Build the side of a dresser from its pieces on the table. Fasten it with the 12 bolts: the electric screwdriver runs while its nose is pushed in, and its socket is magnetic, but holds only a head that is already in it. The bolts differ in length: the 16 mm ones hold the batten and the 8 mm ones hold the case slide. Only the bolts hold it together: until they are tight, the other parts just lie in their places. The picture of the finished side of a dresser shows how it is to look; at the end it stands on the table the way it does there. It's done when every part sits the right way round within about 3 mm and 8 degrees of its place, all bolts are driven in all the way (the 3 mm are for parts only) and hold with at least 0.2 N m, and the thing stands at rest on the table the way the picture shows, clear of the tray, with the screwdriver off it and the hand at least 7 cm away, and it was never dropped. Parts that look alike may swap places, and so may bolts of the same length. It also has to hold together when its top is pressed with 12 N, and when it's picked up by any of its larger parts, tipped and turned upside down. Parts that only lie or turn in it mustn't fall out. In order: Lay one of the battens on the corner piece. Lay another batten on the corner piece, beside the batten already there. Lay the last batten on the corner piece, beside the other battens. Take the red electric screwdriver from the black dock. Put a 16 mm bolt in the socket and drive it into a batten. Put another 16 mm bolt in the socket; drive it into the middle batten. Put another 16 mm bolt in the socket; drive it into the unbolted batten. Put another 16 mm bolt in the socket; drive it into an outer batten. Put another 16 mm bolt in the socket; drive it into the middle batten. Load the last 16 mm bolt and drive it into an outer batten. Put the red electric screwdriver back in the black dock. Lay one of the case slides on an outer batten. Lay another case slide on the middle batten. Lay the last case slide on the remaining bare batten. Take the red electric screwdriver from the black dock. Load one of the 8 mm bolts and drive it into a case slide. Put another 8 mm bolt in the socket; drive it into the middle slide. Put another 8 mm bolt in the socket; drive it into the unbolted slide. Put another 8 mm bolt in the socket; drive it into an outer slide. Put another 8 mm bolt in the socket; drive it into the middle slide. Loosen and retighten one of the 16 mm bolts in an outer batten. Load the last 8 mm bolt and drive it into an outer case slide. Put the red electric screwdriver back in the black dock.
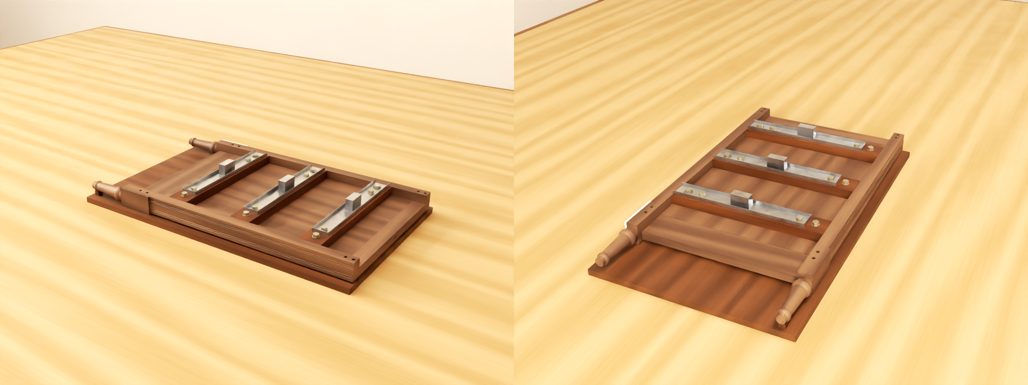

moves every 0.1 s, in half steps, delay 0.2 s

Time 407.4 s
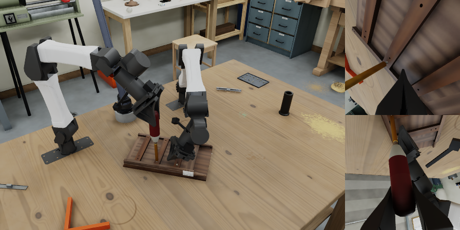C535 R482644445568571481527500596035 L490688447448581474583556508000

hold
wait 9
R504498499 L503504500
R501500499499500499500 L503506500
R500506497501500501500 L503510503
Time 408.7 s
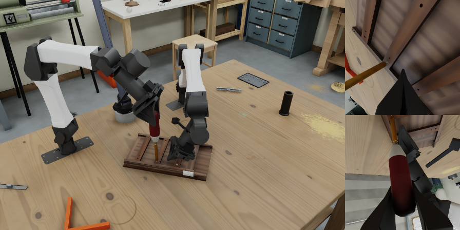C535 R482644445568570481527500596035 L490688447448581474583556508000

R497510500501500504500 L506512503
R493514502502500507500 L506512503500500497500
R490518502502500507500 L506512503
R485522504503500511500 L509512503503500494500
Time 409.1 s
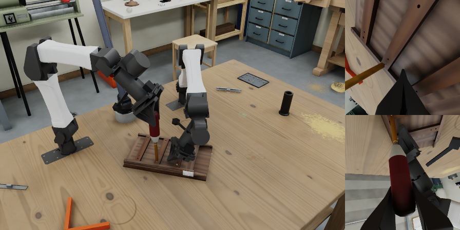C535 R482644445568570481527500596035 L490689448447580473582557508000

R480526506503500514500
R479526505
R476528505 L509512503501500493500
R477528506503500514500
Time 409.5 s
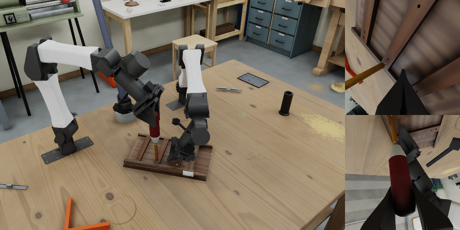C535 R482644445568571481527500596035 L490689448447580474582557508000

R477526506
hold
R479526505
hold
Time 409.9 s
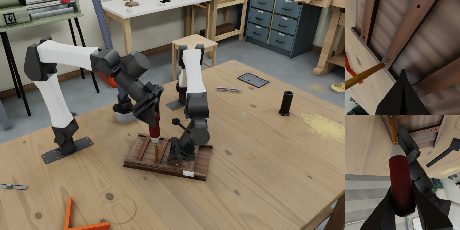C535 R482645445568570481527500596035 L490689448447580474582557508000

R479526507
hold
R477526506
hold
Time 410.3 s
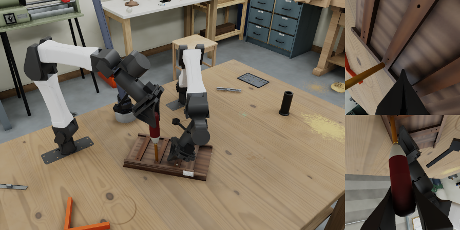C535 R482645445568571481527500596035 L490689448447580474582557508000

hold
hold
R476526505504500515500
hold
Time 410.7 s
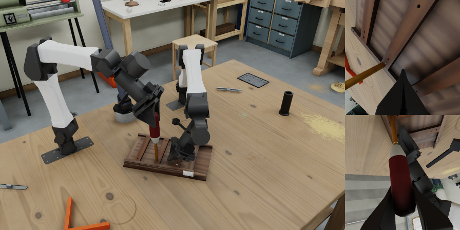C535 R482645445568571481527500596035 L490689448447580474582557508000

hold
hold
R476528507
hold
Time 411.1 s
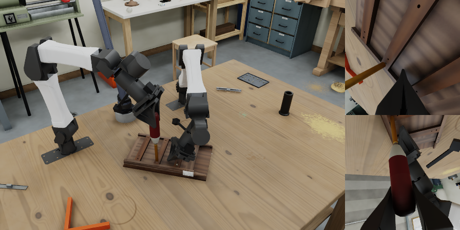C535 R482645445568571481527500596035 L490689448447580474582557508000

hold
R476528507
hold
R475528506
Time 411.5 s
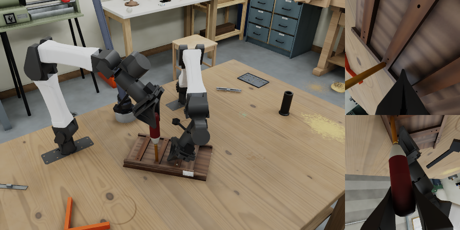C535 R482645445568571481527500596035 L490689448447580474582557508000

hold
hold
R475528506
hold
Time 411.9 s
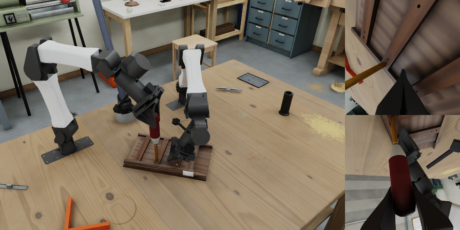C535 R482646445568571481527500596035 L490689448447580474582557508000

hold
hold
hold
R475528506
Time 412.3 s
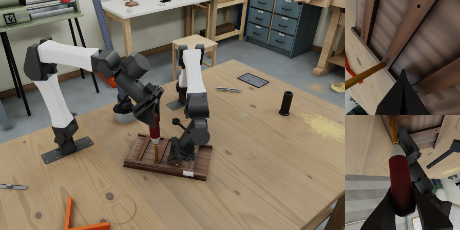C535 R482646445568571481527500596035 L490689448447580474582557508000

hold
R473530507
hold
hold
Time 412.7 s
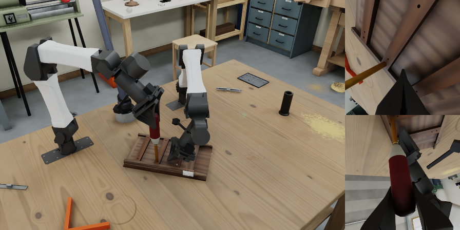C535 R482646445568570481527500596035 L490689448447580474582557508000

hold
hold
hold
hold
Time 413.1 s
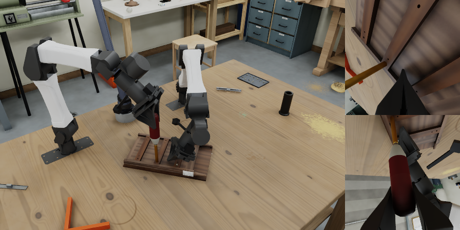C535 R482646445569570481527500596035 L490689448447580474582557508000

hold
R475528506
hold
hold
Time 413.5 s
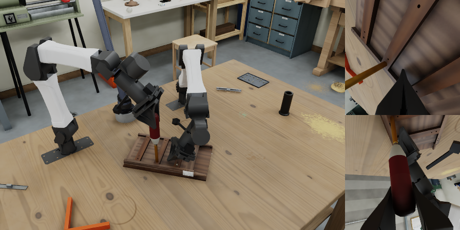C535 R482646445569570482525501597035 L490689448447580474582557508000

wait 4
R476526505
R482520505504502513500
R487510502503502508500
R496498499501502501500
R506488497500502497500
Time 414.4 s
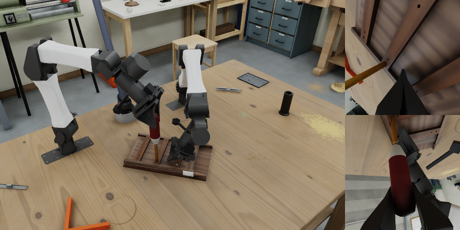C535 R482646445569570482525501597035 L490689448447580473582557508000

R511478497500502494500
R514468497498502493500
R514454497498502490500
R514450494
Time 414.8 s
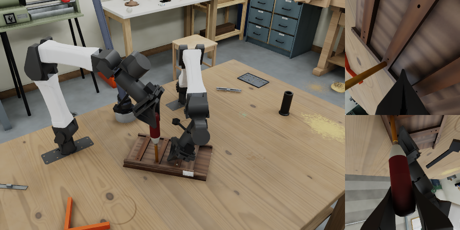C535 R482645445568571482526500597035 L490689448447580474582557508000

R514452497
R514458497
R513470496
hold
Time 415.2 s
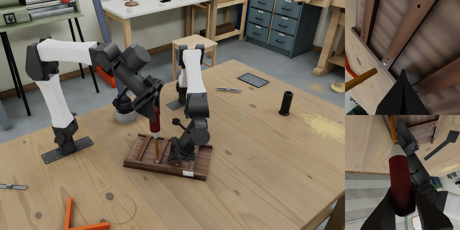C535 R483638445569570481526500596035 L490689448447580473582557508000

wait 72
L509510503
L507506501
L509494503500500494500
L511480503500500497500
R516482498498502490500 L524466507500498497500
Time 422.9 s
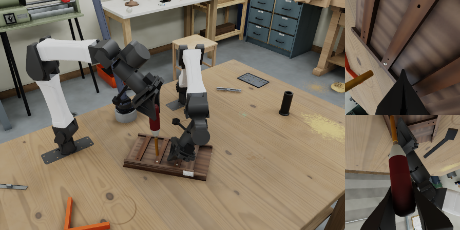C535 R483637445569570481526500596035 L490689448447581474582557508000

R517474500500504489500 L545460513499494496500
R523468505505510480500 L570464526499488496500
R528464514509516470500 L588472541500486494500
R536460524518522459500 L600480555503484494500
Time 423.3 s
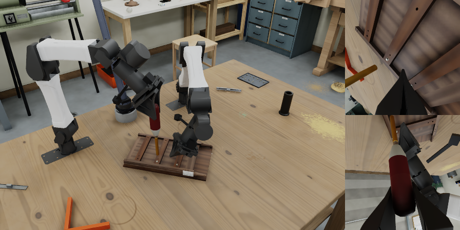C535 R483636445569570481527499596035 L493684449449581473583555509000

R539456532525526449500 L603486564503482494500
R539450540533528440500 L600490572503482494500
R536444546539526434500 L595488578503482494500
R529442542540522436500 L582490579504482496500
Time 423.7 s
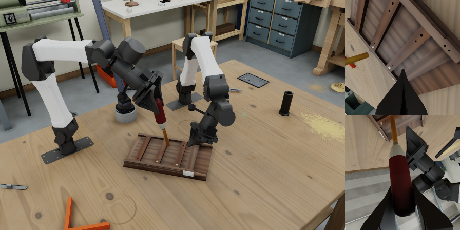C535 R486633449578559479538482591035 L512680458454583468583553519000

R520444536537518441500 L571492580504482496500
R512448528529512450500 L562496583504484496500
R507452518521508462500 L556498588503484497500
R507456510511504472500 L552500593503482497500
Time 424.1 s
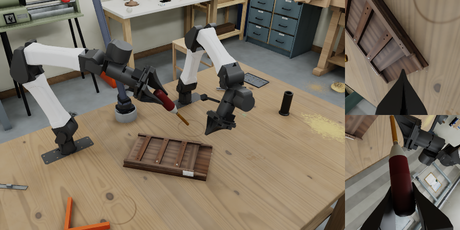C535 R489628458591536478539447576035 L528678473461585464582550530000

L548500591504480496500
R511464500503502483500 L552502581507478496500
L562504571507474496500
L574504561507470496500
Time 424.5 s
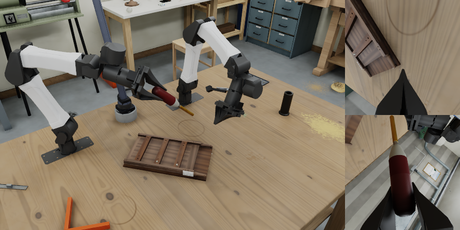C535 R489626460594528478535437569035 L539677489468586461578547540000

R511462500 L586502558508464494500
L591502555511460494500
L591504555513458493500
L591502561513458493500
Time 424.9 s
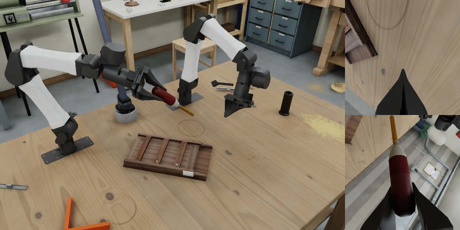C535 R489626460593528478535437569035 L552678501479589460570543557000

L590500568511458494500
L590502576511456494500
L590504582513456496500
L585504591513456496500
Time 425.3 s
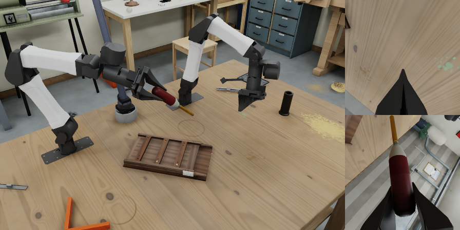C535 R489626460593528478535437569035 L569678512493592462554535577000

L581504598511456497500
L569504604513456498500
L560504602513456498500
L550502610513456498500
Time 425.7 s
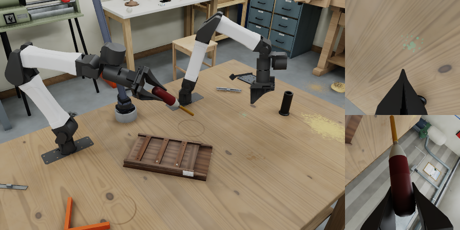C535 R489626460593528478535437569035 L586679529506595469530528591000

L544500615513456498500
L540498617513458498500
L538496613511460500506
L544496607510462501500
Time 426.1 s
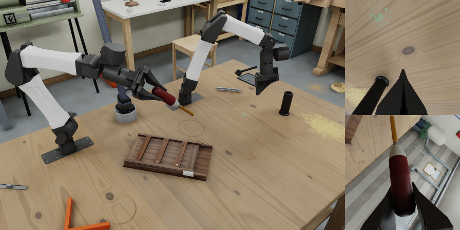C535 R489626460593528478535437569035 L597680550514597480502520598000

L551498605510464501506
L557500602509466503500
L558502604509468503503
L554506602509470506500
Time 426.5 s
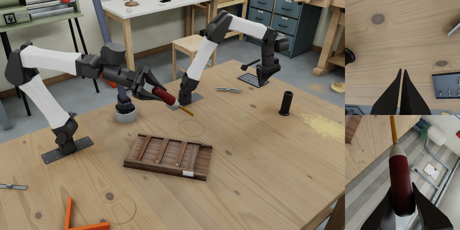C535 R489626460593528478535437569035 L605680570517598490478513597006

L547510604509470506503
L535518598507472504500
L527528590506474503500
L518534570506478503500
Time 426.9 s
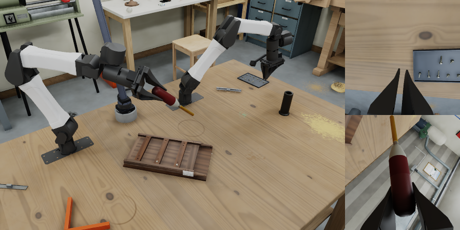C535 R489626460593528478535437569035 L616681590516599499459508591011

L512536545504484501500
L506530523
L503524508501496501500
L500516500
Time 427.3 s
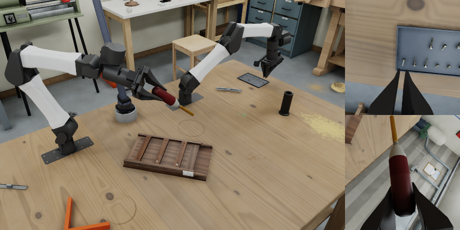C535 R489626460593528478535437569035 L620687604514599505446504584011

hold
hold
hold
hold
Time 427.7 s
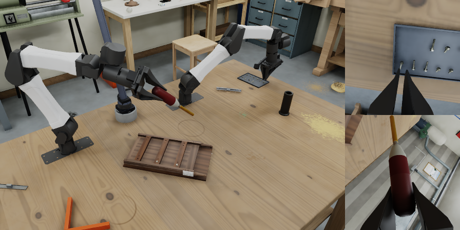C535 R489626460593528478535437569035 L620691604513599505445503583011

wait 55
L500500500500500500497
L501504499
L503506494500500500503
L503506497
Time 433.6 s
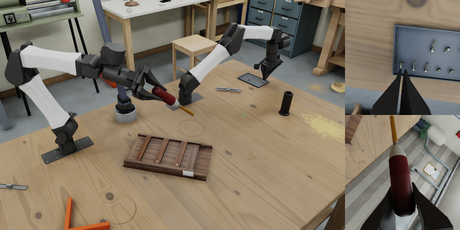C535 R489626460593528478535437569035 L620691604513599505445503583006

L501506499
hold
hold
hold
